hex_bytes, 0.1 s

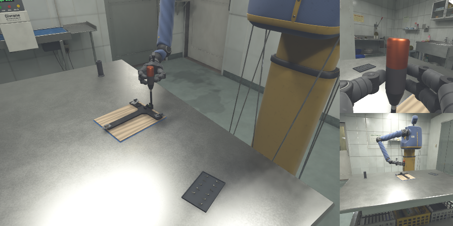R -96 466 1037, -4 4 -100, -100 -1 4, 28, tips 0 -27 176, 15 24 178, -15 24 178. Base. Camera 669, 0 54 84, 100 0 0

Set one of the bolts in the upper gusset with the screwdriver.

7C88057F7800800800E9D800800800800800800800800800800800800
